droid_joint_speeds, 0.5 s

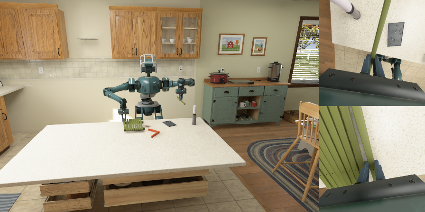R joints 77 62 -90 101 -98 80 -142, 447 -317 813, -1 0 -100, 4 -100 0, 17. L joints 105 63 -90 105 -80 101 -137, 429 310 1010, 0 0 -100, 1 -100 0, 10. Torso joints 340. Base. Camera 2479 -269 1568, -95 16 -29, 16 99 0

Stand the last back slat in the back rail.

[-0.04, -0.03, -0.01, -0.05, -0.01, -0.04, -0.03, 1.00, 0.00, 0.00, 0.00, 0.00, 0.00, 0.00, 0.00, 1.00, 0.000, 0.000, 0.000, 0.000]
